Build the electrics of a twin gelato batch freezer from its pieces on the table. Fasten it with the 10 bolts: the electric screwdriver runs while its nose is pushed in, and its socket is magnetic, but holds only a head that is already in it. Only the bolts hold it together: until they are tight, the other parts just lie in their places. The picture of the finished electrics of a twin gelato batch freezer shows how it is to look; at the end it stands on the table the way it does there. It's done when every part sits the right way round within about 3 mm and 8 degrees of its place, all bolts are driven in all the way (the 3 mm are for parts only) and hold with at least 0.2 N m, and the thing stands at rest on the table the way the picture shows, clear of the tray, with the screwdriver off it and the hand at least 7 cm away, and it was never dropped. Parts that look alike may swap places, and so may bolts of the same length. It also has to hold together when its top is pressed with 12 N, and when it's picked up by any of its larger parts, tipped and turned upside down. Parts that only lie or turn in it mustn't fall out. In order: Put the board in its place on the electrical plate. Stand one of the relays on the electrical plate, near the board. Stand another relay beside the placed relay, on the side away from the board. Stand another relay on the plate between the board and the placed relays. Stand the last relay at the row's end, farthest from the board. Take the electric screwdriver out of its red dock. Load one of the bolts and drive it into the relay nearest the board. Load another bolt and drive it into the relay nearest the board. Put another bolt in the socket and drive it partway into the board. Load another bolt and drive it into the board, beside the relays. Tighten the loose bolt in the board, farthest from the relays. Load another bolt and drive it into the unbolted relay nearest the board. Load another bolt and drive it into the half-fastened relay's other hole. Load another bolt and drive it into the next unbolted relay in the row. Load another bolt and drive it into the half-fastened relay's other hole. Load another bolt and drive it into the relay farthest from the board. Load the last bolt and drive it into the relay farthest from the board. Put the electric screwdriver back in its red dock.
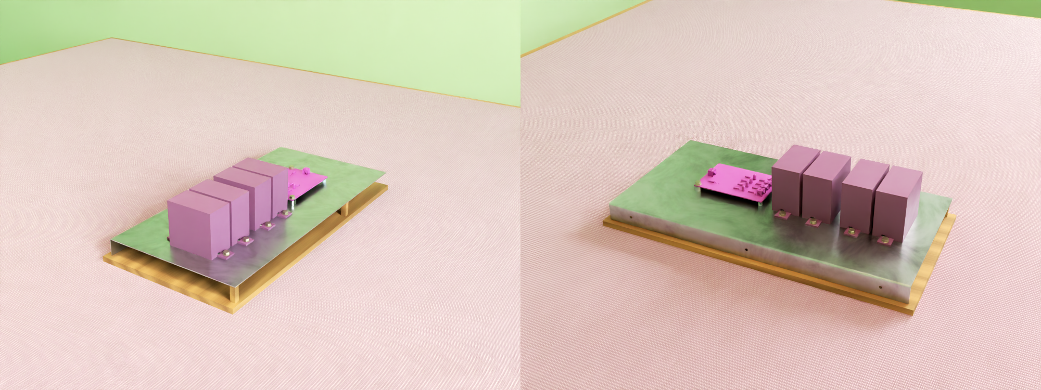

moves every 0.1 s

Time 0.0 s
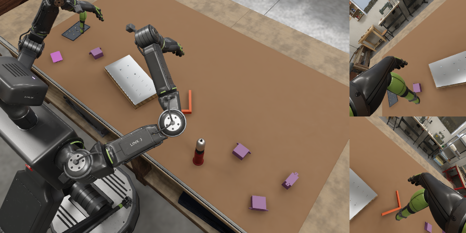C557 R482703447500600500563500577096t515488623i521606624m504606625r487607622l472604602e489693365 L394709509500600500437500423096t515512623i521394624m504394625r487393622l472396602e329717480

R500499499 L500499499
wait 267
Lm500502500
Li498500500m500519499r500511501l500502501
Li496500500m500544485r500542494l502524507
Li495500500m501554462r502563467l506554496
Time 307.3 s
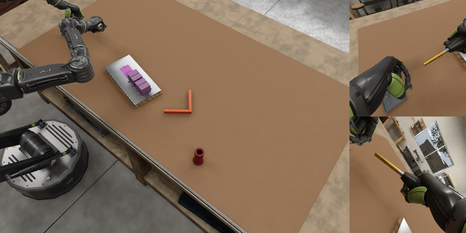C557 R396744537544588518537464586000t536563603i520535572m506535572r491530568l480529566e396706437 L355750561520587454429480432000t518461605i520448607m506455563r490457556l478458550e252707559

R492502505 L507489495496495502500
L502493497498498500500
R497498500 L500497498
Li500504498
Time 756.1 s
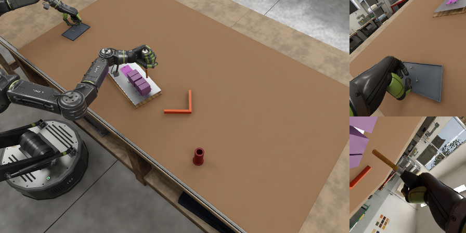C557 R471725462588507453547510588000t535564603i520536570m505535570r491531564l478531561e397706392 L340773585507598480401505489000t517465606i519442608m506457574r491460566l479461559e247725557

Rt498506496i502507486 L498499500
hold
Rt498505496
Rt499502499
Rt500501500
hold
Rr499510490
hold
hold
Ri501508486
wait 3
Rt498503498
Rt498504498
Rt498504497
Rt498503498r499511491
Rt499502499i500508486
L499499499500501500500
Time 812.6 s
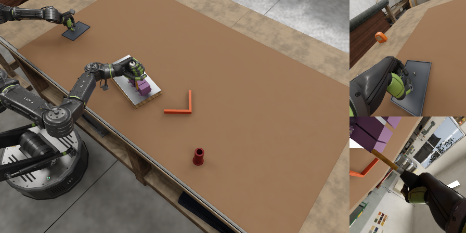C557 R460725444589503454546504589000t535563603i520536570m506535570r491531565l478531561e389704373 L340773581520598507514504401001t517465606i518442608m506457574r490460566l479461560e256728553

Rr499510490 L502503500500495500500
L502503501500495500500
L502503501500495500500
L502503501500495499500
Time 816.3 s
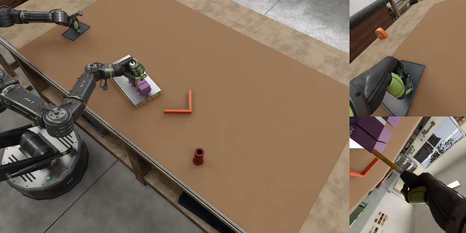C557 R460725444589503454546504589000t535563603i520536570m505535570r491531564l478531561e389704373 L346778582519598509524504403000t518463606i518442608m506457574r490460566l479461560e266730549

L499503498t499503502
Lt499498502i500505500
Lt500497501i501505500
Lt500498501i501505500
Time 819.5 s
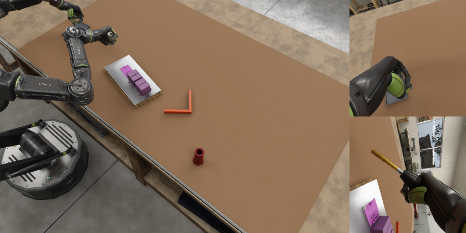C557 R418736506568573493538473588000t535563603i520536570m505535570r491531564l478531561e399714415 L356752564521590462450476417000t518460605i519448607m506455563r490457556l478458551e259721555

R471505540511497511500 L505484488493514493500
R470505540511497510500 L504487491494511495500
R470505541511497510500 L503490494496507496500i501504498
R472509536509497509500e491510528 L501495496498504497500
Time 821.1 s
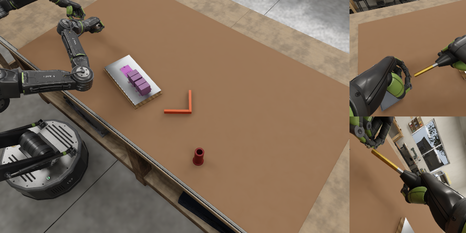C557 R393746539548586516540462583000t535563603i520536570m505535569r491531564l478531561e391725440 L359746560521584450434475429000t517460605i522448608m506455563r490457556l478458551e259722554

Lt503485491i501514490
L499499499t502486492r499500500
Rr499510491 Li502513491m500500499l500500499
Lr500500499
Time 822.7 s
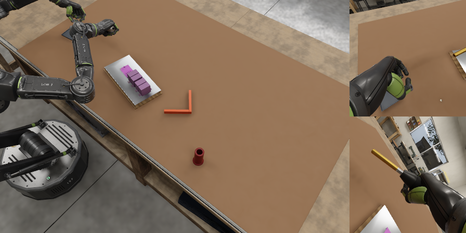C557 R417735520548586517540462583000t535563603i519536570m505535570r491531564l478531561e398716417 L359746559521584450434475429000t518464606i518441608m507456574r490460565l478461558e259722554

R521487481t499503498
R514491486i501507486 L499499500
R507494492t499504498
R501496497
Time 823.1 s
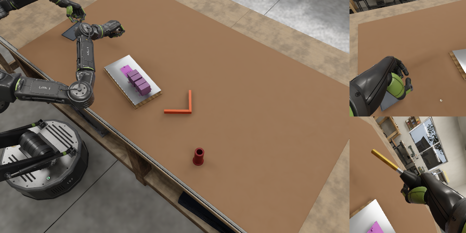C557 R424732514548586517540462583000t535563603i519536570m505535570r491531564l478531561e399714410 L359746559521584450434475429000t518464606i518441608m507456574r490460566l479461559e259722554

Rt499502499
Rm500508489
hold
Ri502508487
hold
hold
hold
hold
hold
hold
hold
Ri501507486
hold
hold
hold
Rm499508488l501509491
hold
hold
hold
Rm500508488
Rr498510490
hold
hold
hold
Rr499510490
hold
hold
hold
hold
hold
hold
hold
Rl501509490
Rr499510490
hold
hold
hold
hold
Ri500508486
hold
hold
hold
Rt499503498
Ri501508486
Rt499504498
hold
Rt499502499
hold
Ri502507486
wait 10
Ri501508487
Rr500510490
hold
hold
Rr499510490
hold
L499497500
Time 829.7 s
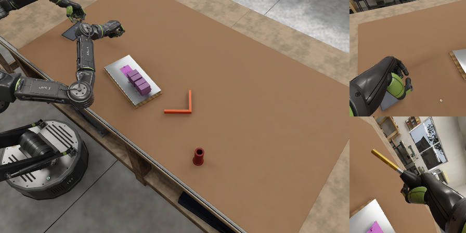C557 R424732513548586517540462583000t535563603i520536570m505535570r491531564l478531561e399714410 L359746559521584450434475429000t518464606i518441608m507456574r490460566l479461559e259722554

L498496500
L496495502501500500500
L493495505502500500500
L486499511504500500500e488496504
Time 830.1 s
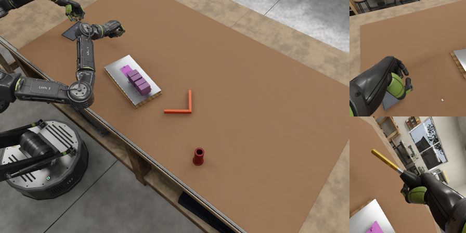C557 R424732513548586517540462583000t535563603i520536570m505535570r491531564l478531561e399714410 L358745560521585451434475429000t518464606i518441608m507456574r490460566l479461559e258721555

Rr498510490 L478504517506499500500
L473511523507499500500
Rm500508487 L471517526508499501500
L470518527509499501500
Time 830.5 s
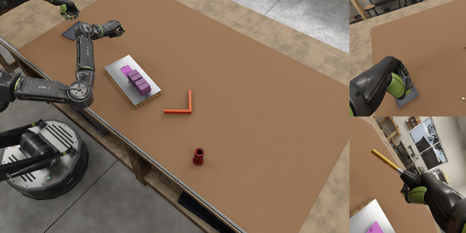C557 R424732513548586517540462583000t535563603i520536570m505535570r491531564l478531561e399714410 L347750570521590461435482426000t518464606i518441608m507456574r490460566l479461559e248722557

L470518526510500500500
L470519526509500500500
L470519527509499500500
L473517526509499500500
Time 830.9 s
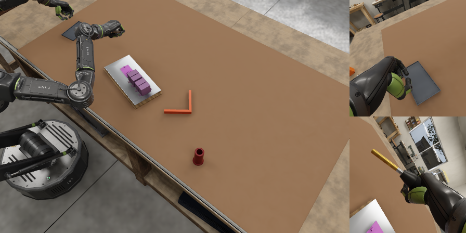C557 R424731513548586517540462583000t535563603i520536570m506535569r491531564l478531561e399714410 L335758582521594474436493424000t518464606i518441608m507456574r490460566l479461559e236726557

Rl501509491 L476516523508499501500e479501499
Rm500508488 L481512518506499501500
Ri501507486 L486507512505500500500
Rr499510490 L492503506
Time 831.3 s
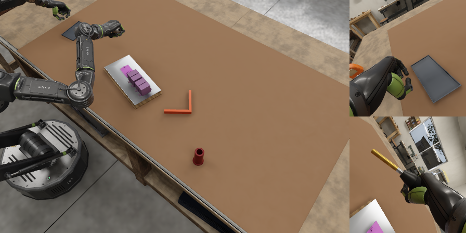C557 R424731514548586516540462583000t535563603i520536570m506535570r491531564l478531561e399714410 L326764591520597484436500423000t518464606i518441608m507456574r490460566l479461559e228726556

hold
hold
L500499499
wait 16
Rm499508488
Rr500510491
hold
hold
hold
Rm500508488r499510490
hold
Rl501509490
Ri501508487
hold
hold
Rr498510490
hold
hold
hold
hold
hold
hold
hold
hold
hold
hold
hold
hold
hold
Rr499510490
hold
Rm500508489
hold
hold
hold
hold
hold
hold
Rl501509491
hold
hold
hold
hold
Rr500510491
hold
hold
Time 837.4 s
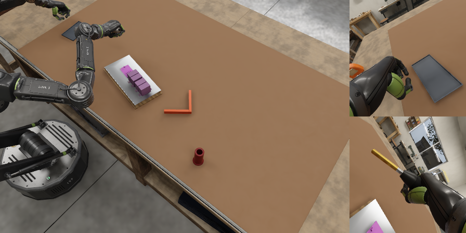C557 R424731514548586516540462583000t535563603i520536570m505535570r491531564l478531561e399714410 L326765591520597484436500423000t518464606i518441608m507456574r490460566l479461559e228726556

Ri501507486m499508488
Rr499510490
hold
hold
Rm500508488
hold
Rr498510490
hold
hold
hold
Rl501509490
Rr499510490
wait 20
Rm500508487
hold
hold
hold
hold
hold
hold
Rm500508488r500510490
hold
hold
Rr499510490
hold
hold
hold
hold
hold
hold
Rr498510490
hold
hold
Ri502508487
hold
Rm499508488
hold
hold
hold
hold
hold
Ri501508487m500508488
hold
hold
Rr499510491l501510491
hold
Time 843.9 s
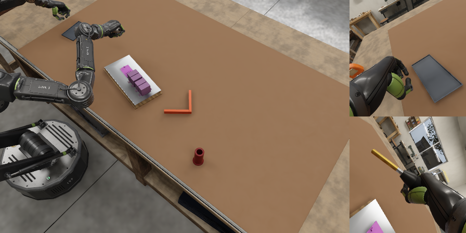C557 R424731514548586516540462583000t535563603i520536570m505535570r491531564l478531561e399714410 L326765591520597484436500423000t518464606i518441608m507456574r490460566l479461559e228726556

hold
hold
hold
hold
hold
Rr499510490
Rl501509490
hold
hold
hold
hold
hold
hold
Ri501507486
hold
hold
hold
hold
hold
hold
hold
Rm500508489
hold
hold
hold
hold
hold
hold
hold
Rm500508488
hold
hold
hold
hold
hold
hold
hold
hold
Rm499508488
hold
hold
hold
hold
Rm500508488
hold
hold
hold
hold
hold
hold
hold
Rr499510489
Ri500508487
hold
hold
Rr499510490
Rt499503498
Ri501508487
Rt499504498
Rt499504498
Rt499503499
Rt499502499
hold
Ri502507486
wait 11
Ri501508486
hold
hold
Rr499510491
hold
hold
hold
hold
hold
hold
hold
Rr499510490
hold
hold
hold
hold
hold
hold
hold
Rm500508487
hold
hold
hold
hold
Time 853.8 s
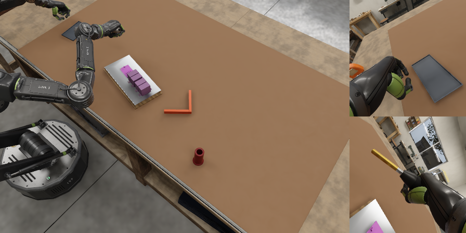C557 R424731514548586516540462583000t535563603i520536570m506535569r491531564l478531561e399714410 L326765591520597484436500423000t518464606i518441608m507456574r490460566l479461559e228726556

R501498497 L499496498
R505498492 L498491495
R512498483 L497483490
R519497475m500508488 L495474483
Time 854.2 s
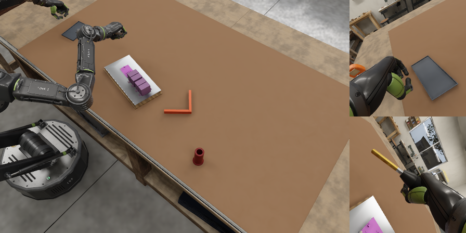C557 R428731509548586516540462583000t535563603i520536570m506535569r491531564l478531561e399713406 L325760588520597484436500423000t518464606i518441608m507456574r490460566l479461559e227725557

R526497468 L492468476
R531496463 L491469469
R533496461 L490475463
R533495460 L489483458
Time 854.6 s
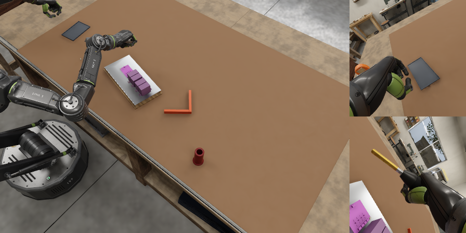C557 R442731493548586516540462583000t535563603i520536570m506535570r491531564l478531561e397710392 L322748574520597484436501423000t518464606i518441608m507456574r490460566l479461559e222722557

R532494462 L487488455
R530493466 L487489453e492495500
R524494472e495491484 L487489454
R516495480r498510490 L488490458
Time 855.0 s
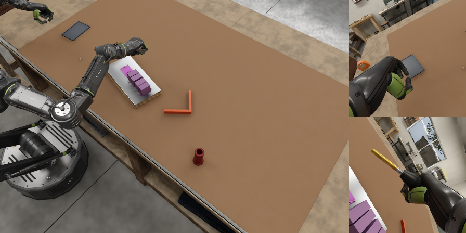C557 R454729480548586517540462583000t535563603i520536570m506535570r491531564l478531561e394706382 L317744555520597484437501423000t518464606i518441608m507456574r490460566l479461559e218720557

R508496488 L489492466
R503497495 L492495477
L495497486
Rr499510490
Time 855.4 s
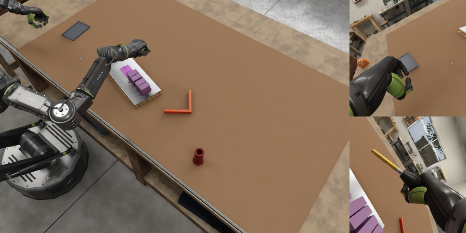C557 R456729478548586517540462583000t535563603i520536570m506535570r491531564l478531561e393706381 L314742546520597484436500423000t518464606i518441608m507456574r490460566l479461559e219720557

hold
hold
hold
hold
Rm499508488
Ri500507486
hold
hold
hold
Rm500508488
Ri501508486
hold
Rr499510490
hold
hold
hold
hold
Ri502507486
hold
hold
hold
hold
Rl501509491
hold
hold
hold
hold
Ri501508487
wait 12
Rm500508489
hold
hold
hold
hold
Rr500510490
hold
hold
Rm500508488
Rr499510490
Ri501507486
hold
hold
hold
Rr498510490
hold
hold
L501501498500502500500
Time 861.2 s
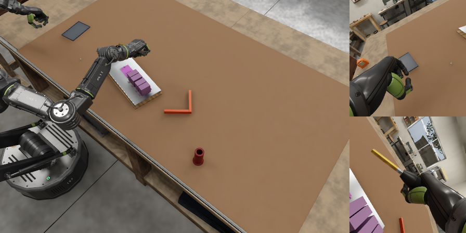C557 R456729478548586517540462583000t535563603i520536570m506535570r491531564l478531561e393706381 L314742546520597484436500423000t518464606i518441608m507456574r490460566l479461559e219720557

L506503496501505500500
L512505494502510500500
R498498500m499508488 L516507493502514500500
L518509492502517500500
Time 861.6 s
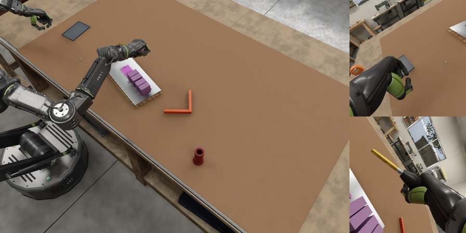C557 R456729478548586517540462583000t535563603i520536570m505535570r491531564l478531561e393706381 L319744543517597483426501432000t518464606i518441608m507456574r490460566l479461559e222721557

L519511490503518500500
L520511490503518500500
L520510491502518500500
Rm500508488 L521509490502518500500
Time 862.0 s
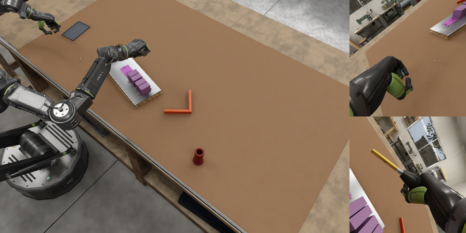C557 R456729478548586517540462583000t535563603i520536570m505535570r491531564l478531561e393706381 L328749540512598483411503455000t518464606i518441608m507456574r490460566l479461559e229724557

L521510489501519499500
L521511489501519499500e519502499
Rr499510490 L521512490501518500500
L520511490501518500500
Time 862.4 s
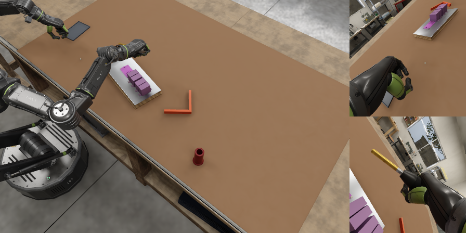C557 R456729478548586517540462583000t535563603i520536570m505535570r491531564l478531561e393705381 L337754536507598482402503478000t518464606i518441608m507456574r490460566l479461559e238726557

L520512491501518500500
L520511491500519499500
L520511491500519499500
L520510491500518499500
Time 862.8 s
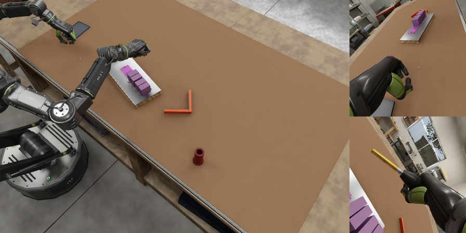C557 R456729478548586517540462583000t535563603i520536570m505535570r491531564l478531561e393705381 L347760531501598481401503510000t518464606i518441608m507456574r490460566l479461559e249728555

L520510490500518500500
L521510490499519500500
L521511491499519499500
L520511491499518499500
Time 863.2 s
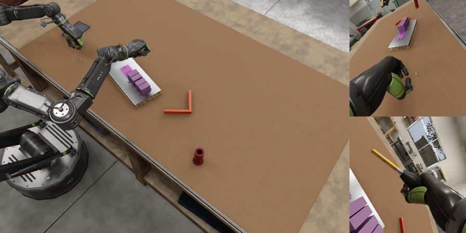C557 R456729478548586517540462583000t535563603i520536570m505535570r491531564l478531561e393705381 L356764528496598480406503534000t518464606i518441608m507456574r490460566l479461559e263729550

L518511491499516499500
L515511493500513499500
L510512495500510500500
L505510497500506500500
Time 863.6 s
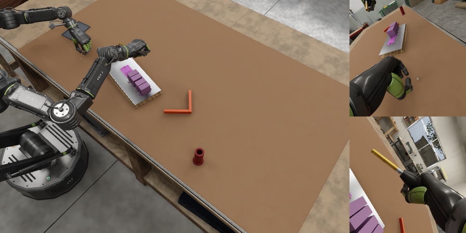C557 R456729478548586517540462583000t535563603i520536570m505535570r491531564l478531561e393705381 L364771524492598480417504555000t518464606i518441608m507456574r490460566l479461559e274730544

L501507499
L499503500
L499500500
hold
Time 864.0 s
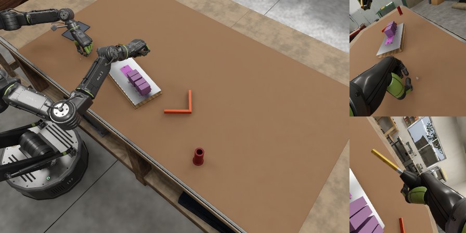C557 R456729478548586517540462583000t535563603i520536570m505535570r491531564l478531561e393705381 L365773524492598481418504556000t518464606i518441608m507456574r490460566l479461559e276731543

hold
Rr500510490
hold
hold
hold
hold
Rr499510490l501509490
hold
hold
hold
Rr498510490
hold
hold
Rm500508487
hold
hold
hold
hold
hold
Rm500508488
hold
hold
hold
Rr499510491
hold
Rl501509491
hold
hold
hold
hold
hold
hold
hold
hold
hold
Rm499508488
hold
hold
Ri501508487
Rr499510490
Rm500508488
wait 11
L498498499502499499500
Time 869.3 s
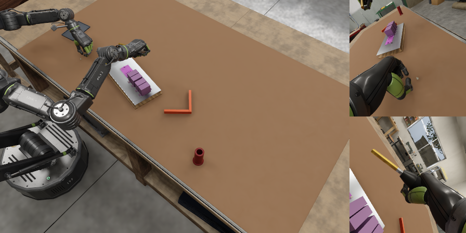C557 R456729478548586517540462583000t535563603i520536570m505535570r491531564l478531561e393705381 L365773524492598481417504556000t518464606i518441608m507456574r490460566l479461559e276731543

L497497498504497499500
L496496498507494498500
L496495498510492497500
L495494496512491497500
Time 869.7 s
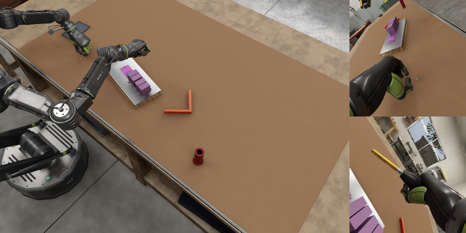C557 R456729478548586517540462583000t535563603i520536570m505535570r491531564l478531561e393705381 L364772523495599490413501550000t518464606i518441608m507456574r490460566l479461559e271730546

L495493496513490496500
L495494496513490495500e491491508
L494494496512490495500
Rm500508489 L494493496512490495500
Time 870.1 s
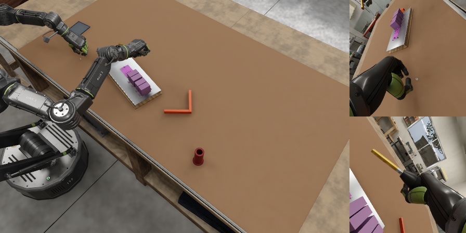C557 R456729478548586517540462583000t535563603i520536570m505535570r491531564l478531561e393705381 L362770523502600509407498536000t518464606i518441608m507456574r490460566l479461559e267727549

L494494495512490494500
L495495496512490494500
L495497496511491494500
L497500496509493495500
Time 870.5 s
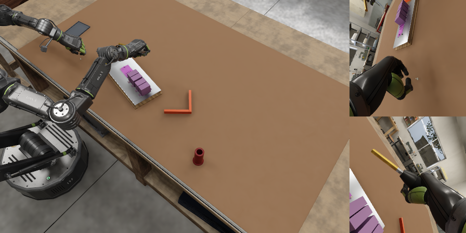C557 R456729478548586517540462583000t535563603i520536570m506535570r491531564l478531561e393705381 L361768521508596528402502521000t518464606i518441608m507456574r490460566l479461559e266728550

Ri501507486 L497504497506495496500
L497505499
L497505500501499499500
Rm500508488
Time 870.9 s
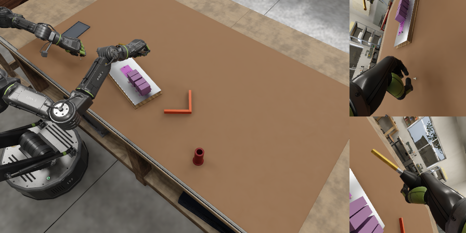C557 R456729478548586517540462583000t535563603i520536570m506535570r491531564l478531561e393705381 L360770521510594532402504518000t518464606i518441608m507456574r490460566l479461559e266730549

hold
L499499500
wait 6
L499500500
L499501500
L499503499
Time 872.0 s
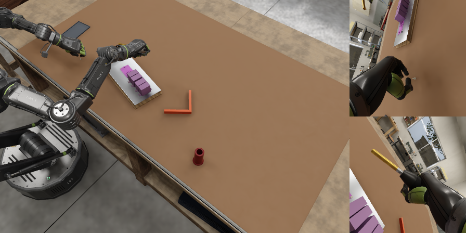C557 R456729478548586517540462583000t535563603i520536570m506535570r491531564l478531561e393705381 L360771521510594533402504518000t518464606i518441608m507456574r490460566l479461559e266731548

L499503499
Rm499508488 L499504500
L499504501
L499505500
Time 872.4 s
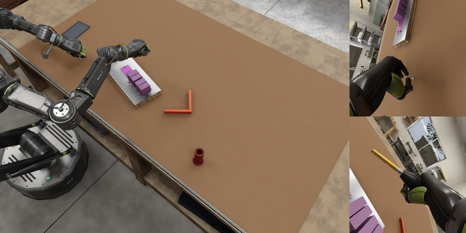C557 R456729478548586517540462583000t535563603i520536570m505535570r491531564l478531561e393705381 L360773521510594533402504518000t518464606i518441608m507456574r490460566l479461559e266732548

L499504500
L499504500
Rm500508488 L499503501
L499502501
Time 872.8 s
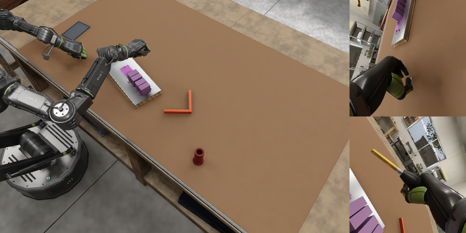C557 R456729478548586517540462583000t535563603i520536570m505535570r491531564l478531561e393705381 L361775521510594533402504518000t518464606i518441608m507456574r490460566l479461559e265733548

hold
hold
Lt500497500i501504500
Lt500496500i501505500
